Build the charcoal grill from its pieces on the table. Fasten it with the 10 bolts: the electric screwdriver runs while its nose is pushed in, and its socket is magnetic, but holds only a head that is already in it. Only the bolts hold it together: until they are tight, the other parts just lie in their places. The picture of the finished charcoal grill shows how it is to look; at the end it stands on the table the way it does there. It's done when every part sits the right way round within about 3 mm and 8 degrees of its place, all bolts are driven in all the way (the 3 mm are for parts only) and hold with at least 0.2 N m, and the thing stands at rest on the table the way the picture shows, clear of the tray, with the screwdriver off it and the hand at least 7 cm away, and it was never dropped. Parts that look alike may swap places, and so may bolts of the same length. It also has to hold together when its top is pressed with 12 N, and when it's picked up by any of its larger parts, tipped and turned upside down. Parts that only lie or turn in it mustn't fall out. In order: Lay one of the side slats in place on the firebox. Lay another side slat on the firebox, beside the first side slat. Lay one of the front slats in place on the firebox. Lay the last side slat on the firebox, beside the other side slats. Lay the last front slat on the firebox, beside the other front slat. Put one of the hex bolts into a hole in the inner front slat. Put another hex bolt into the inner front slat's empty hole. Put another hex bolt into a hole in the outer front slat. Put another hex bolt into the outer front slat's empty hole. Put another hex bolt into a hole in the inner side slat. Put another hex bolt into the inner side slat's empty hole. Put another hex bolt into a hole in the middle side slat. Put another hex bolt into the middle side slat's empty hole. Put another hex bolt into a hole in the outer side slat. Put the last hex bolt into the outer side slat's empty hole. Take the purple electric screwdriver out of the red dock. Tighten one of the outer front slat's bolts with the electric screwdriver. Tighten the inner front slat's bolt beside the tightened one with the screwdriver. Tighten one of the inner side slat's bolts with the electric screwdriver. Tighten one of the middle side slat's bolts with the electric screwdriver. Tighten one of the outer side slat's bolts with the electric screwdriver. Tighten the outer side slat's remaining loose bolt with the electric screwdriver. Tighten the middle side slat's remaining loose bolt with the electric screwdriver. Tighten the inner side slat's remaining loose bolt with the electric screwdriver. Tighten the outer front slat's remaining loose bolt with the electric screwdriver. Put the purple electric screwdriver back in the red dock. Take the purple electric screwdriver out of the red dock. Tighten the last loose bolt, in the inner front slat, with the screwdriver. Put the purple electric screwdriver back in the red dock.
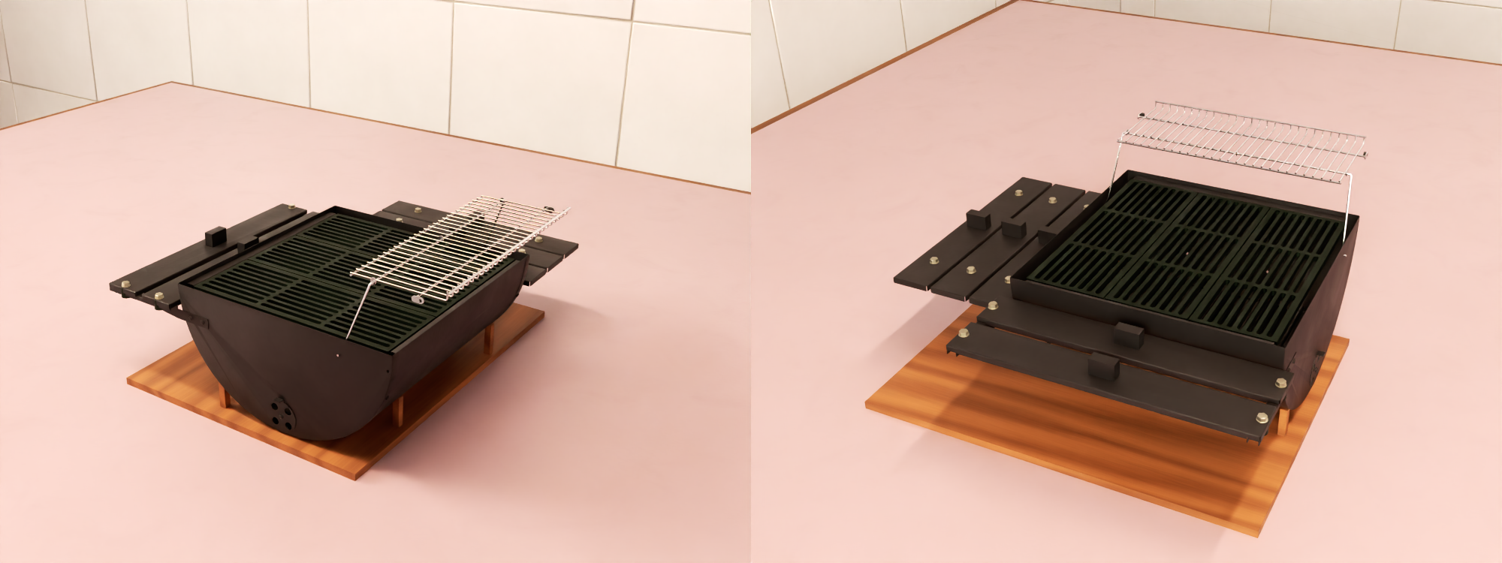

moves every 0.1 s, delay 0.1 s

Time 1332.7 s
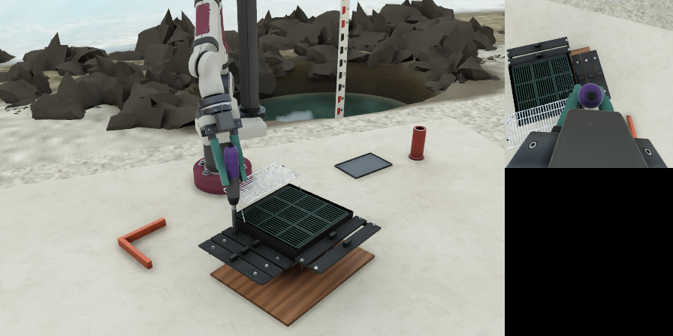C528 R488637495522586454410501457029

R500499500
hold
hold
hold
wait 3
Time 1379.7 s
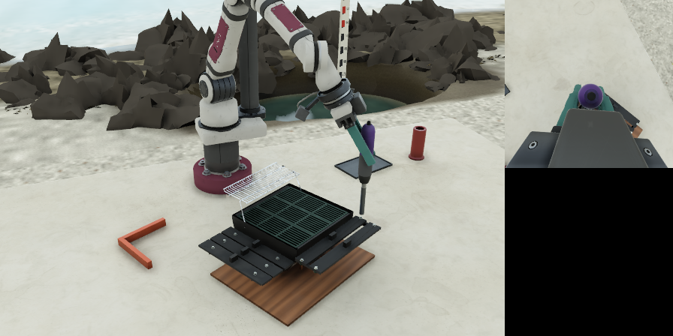C528 R561631505549587492482501402029

hold
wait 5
R500500500
R500502501
R499503501
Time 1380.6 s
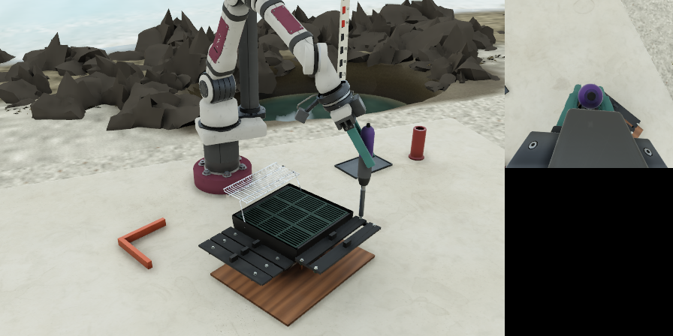C528 R561632505549587491482501402029

R499503501
R500503500
R500504500
R500505500
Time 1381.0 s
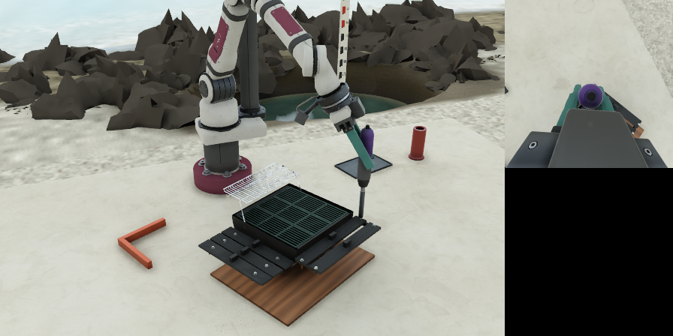C528 R560633506549587491482501402029

R500505500
R500505500
hold
hold
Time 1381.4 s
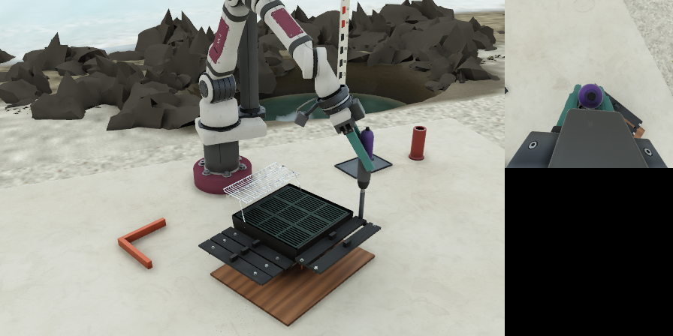C528 R560634506549587492482501402029

hold
R500503500
hold
hold
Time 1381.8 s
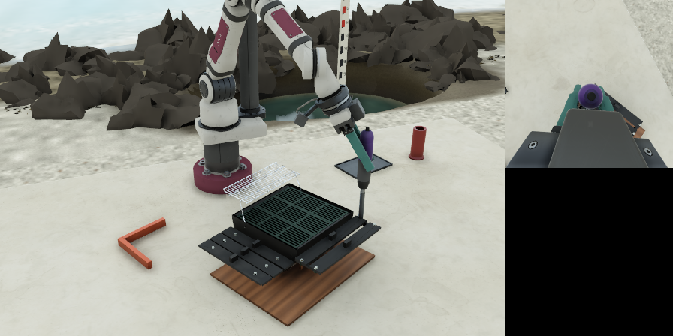C528 R560634506549587492482501402029

R500504500
hold
hold
hold
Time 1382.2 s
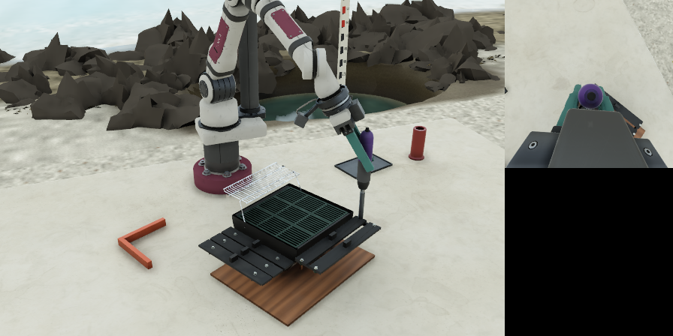C528 R560635506549587492482501402029

hold
hold
hold
hold
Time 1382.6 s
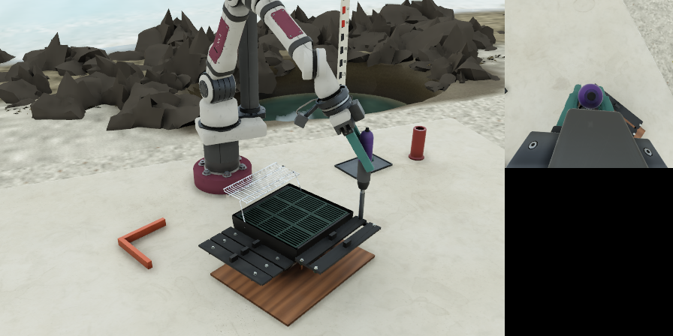C528 R560635506549587492482501402029

hold
R500503500
hold
hold
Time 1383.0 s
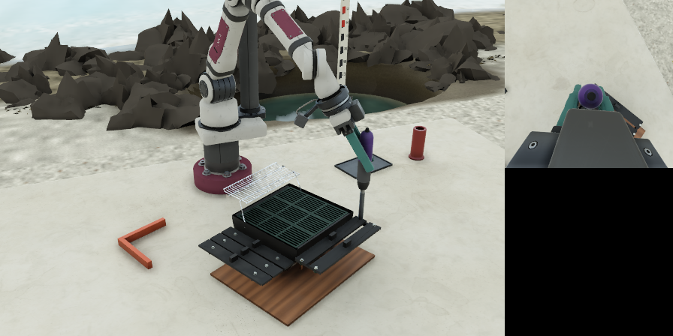C528 R560635506549587492482501402029

R500504500
hold
hold
hold
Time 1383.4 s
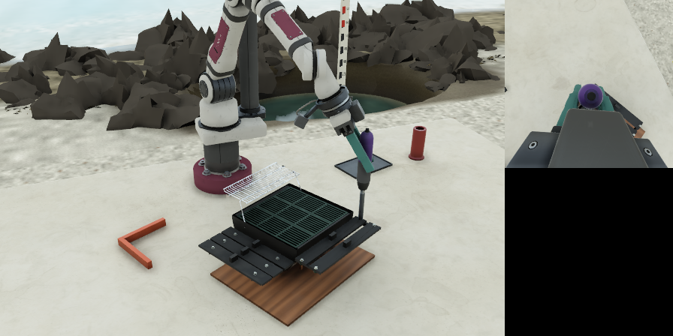C528 R560635506549587492483501402029

hold
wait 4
R500501499
R500499499
R500499499
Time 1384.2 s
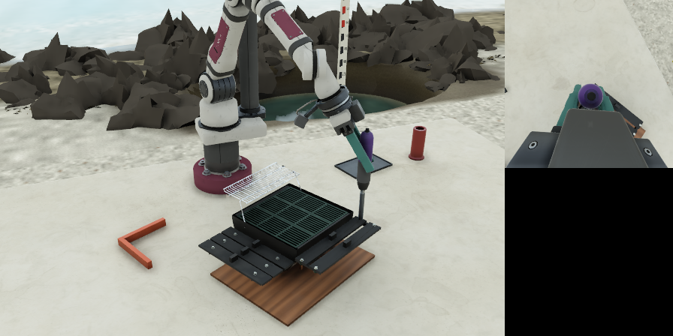C528 R560635506549587492482501402029

hold
R500500500
hold
hold
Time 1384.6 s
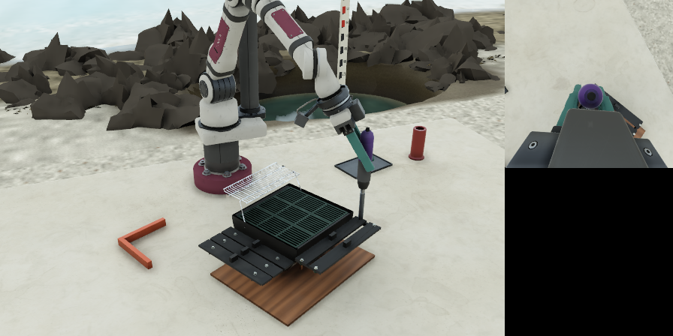C528 R560634506549587492482501402029

hold
hold
hold
hold
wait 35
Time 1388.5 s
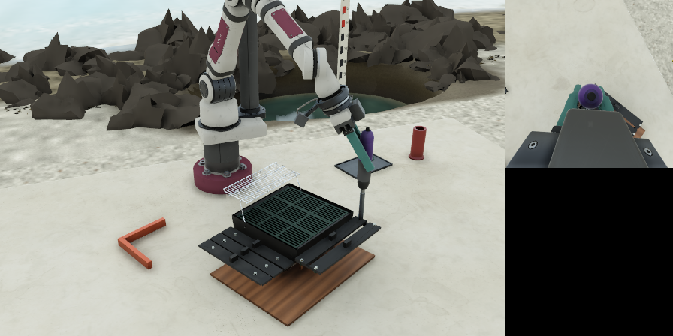C528 R560634506549587492482501402029

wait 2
R500496500
R501488501
R505482507500498500500
R511483517500496500500
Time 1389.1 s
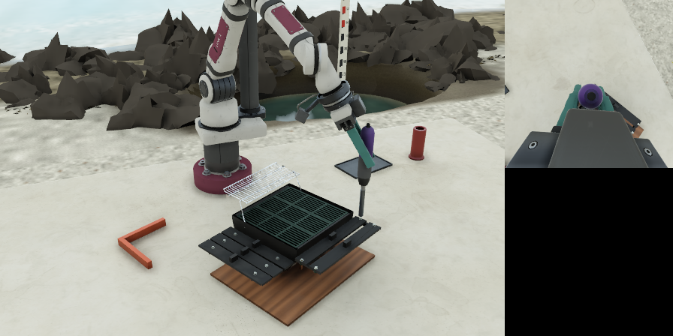C528 R561631506549587492482501402029

R516485528500493500500
R519486536500491500500
R522489540500489499500
R525491543501488499500
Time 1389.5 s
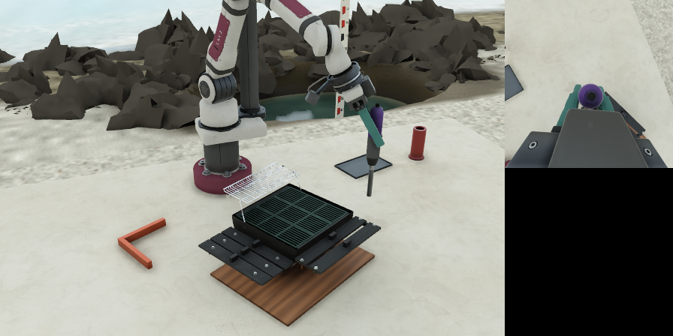C528 R568625519549587496493500400029

R526492545501488500500
R526492547501488500500
R525493546501488499500
R524494545501488499500
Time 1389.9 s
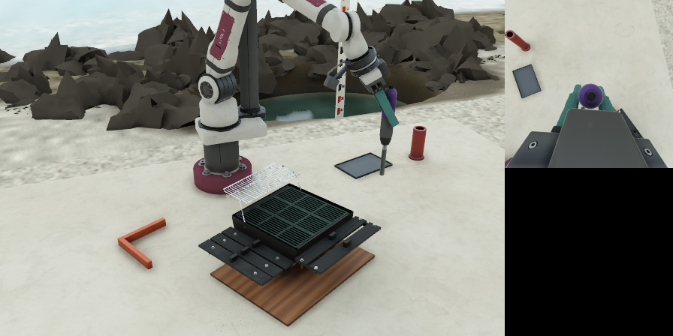C528 R579622539549587505511500401029

R523496544501488499500
R522496545501488500500
R522496546500488500500
R524497546500488499500
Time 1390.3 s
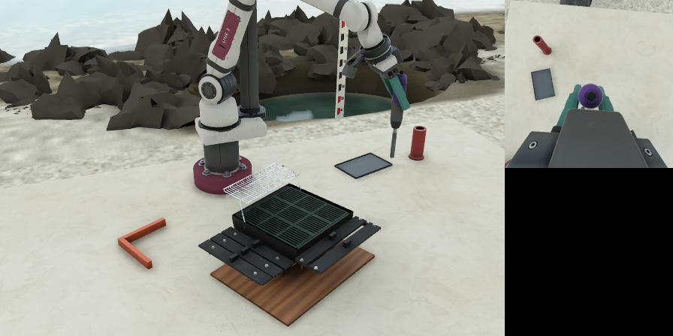C528 R589620558547587514528500404029

R524497546501488499500
R524498546501488499500
R524498545501489499500
R524498545501489500500
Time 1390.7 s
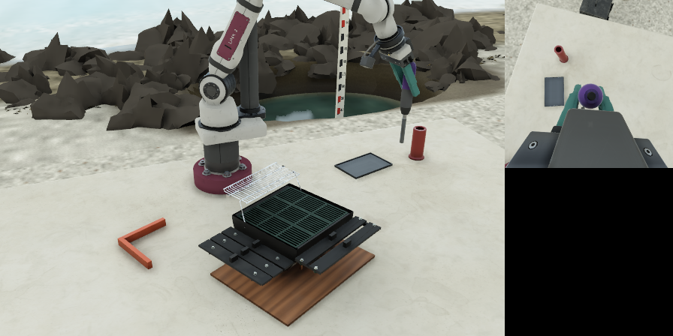C528 R600620578544587522544500410029

R524498545501488499500
R523500546501488499500
R523501546501488499500
R524501545501488499500
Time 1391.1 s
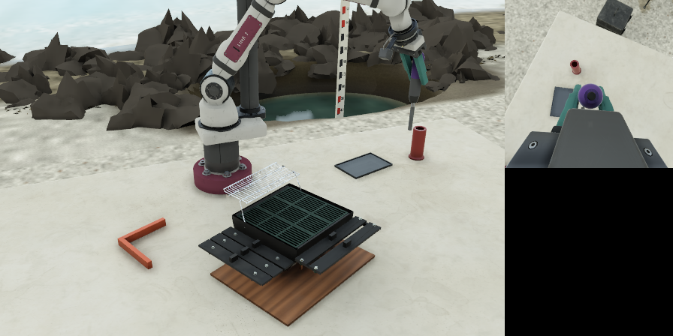C528 R610619597539587529559500419029

R524502543501489499500
R522505541501489499500
R519507537501490499500
R517508532501492499500
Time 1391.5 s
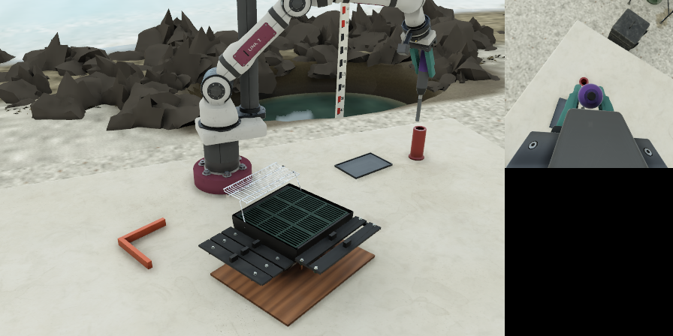C528 R621622618533587536573501432029

R514511524501494499500
R510516517501496499500
R506519511500498499500
R501521505500499500500
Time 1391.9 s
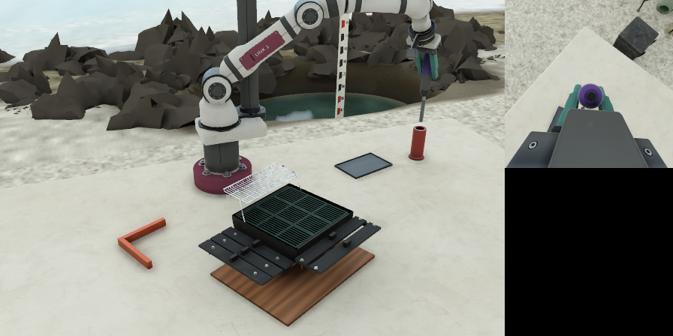C528 R625627625531587539577500437029

R499523501
R500524499
R500525499
R500524499
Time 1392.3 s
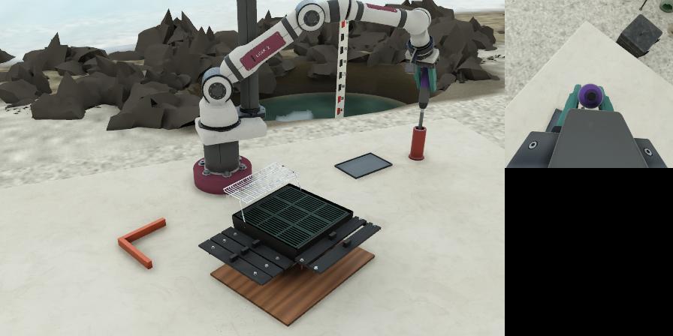C528 R625638626531587539578501437029

R500523498
R499522498
R499520499
R500516500
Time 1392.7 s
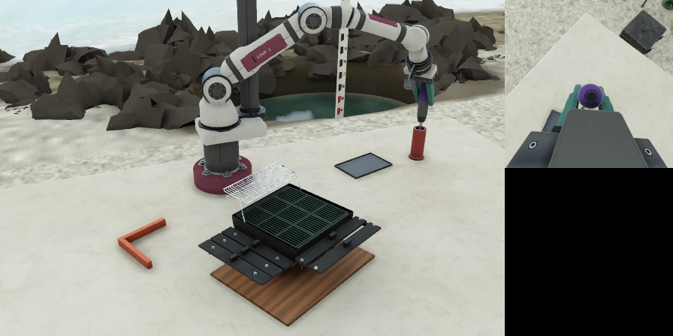C528 R625648626531587539578501437029

R500512500
R499510500
R500508500
R500505501
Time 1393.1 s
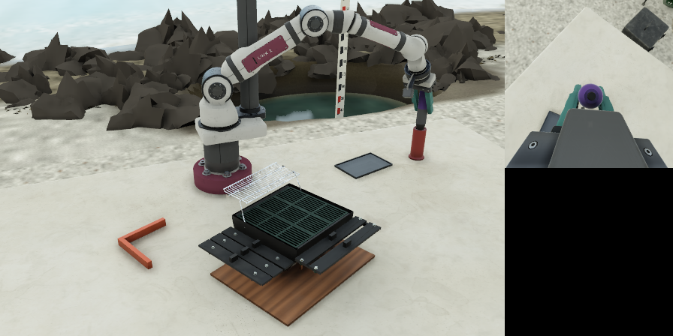C528 R625654626531587539578501437029

R500502500
R500501500
hold
hold
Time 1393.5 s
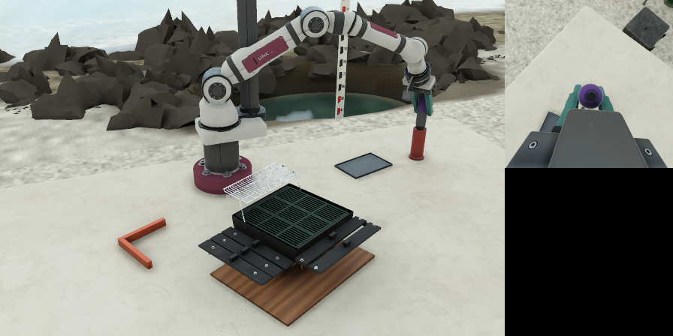C528 R625655626531587539578501437029

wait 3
R500499499500500500521
R500500500
hold
hold
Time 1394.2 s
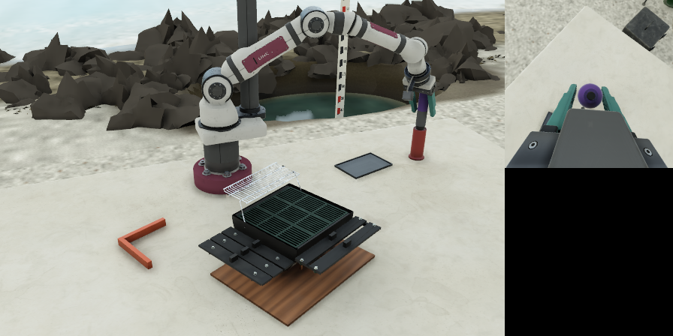C528 R625655626531587539578501437050

hold
R498496497
R496489494
R493481491
R490475489
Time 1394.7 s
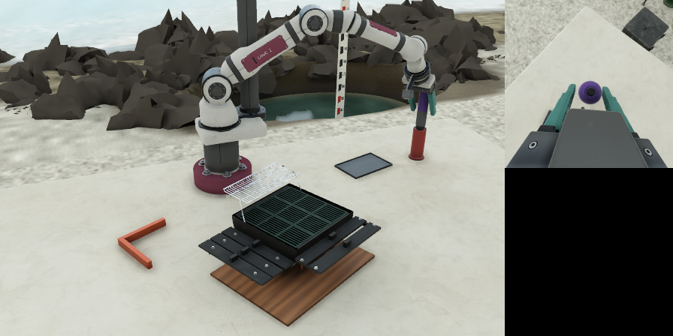C528 R624653625531587539577501437050

R489472487
R490471486
R490472488
R491476490
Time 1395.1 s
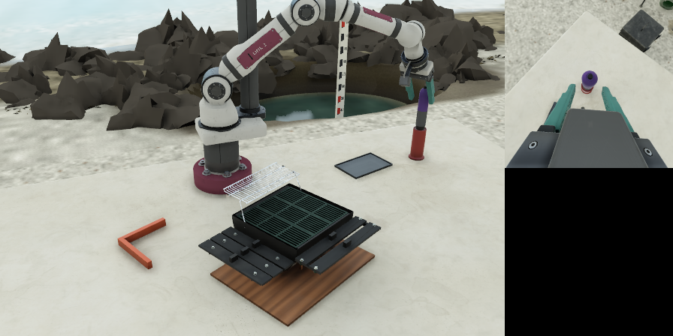C528 R620641619532586539577500437050

R492480492
R494484493
R496489495
hold
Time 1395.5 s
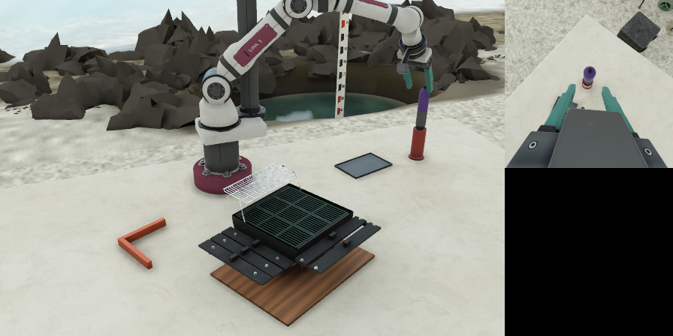C528 R617632615531586539577501437050

hold
hold
hold
hold
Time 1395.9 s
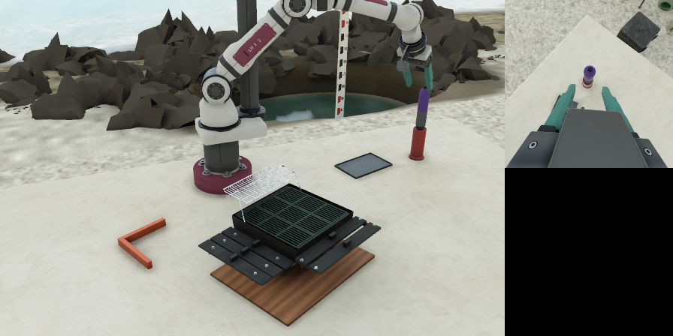C528 R616631615531587539578501437050

hold
hold
hold
hold
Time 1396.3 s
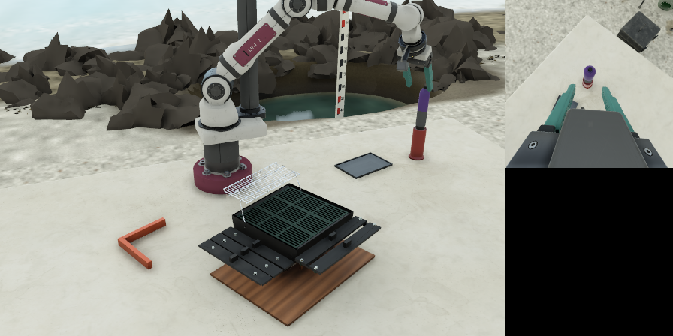C528 R616631615531587539578501437050

hold
hold
hold
hold
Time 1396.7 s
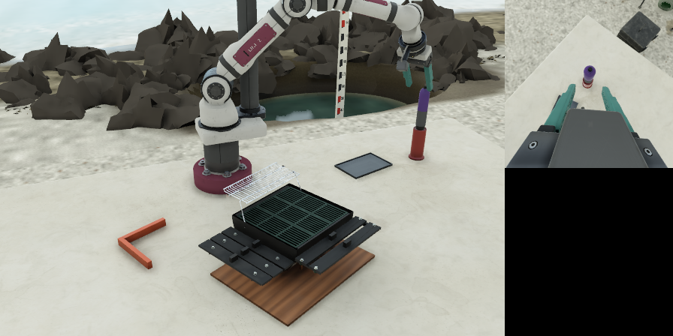C528 R616631615531587539578501437050

done
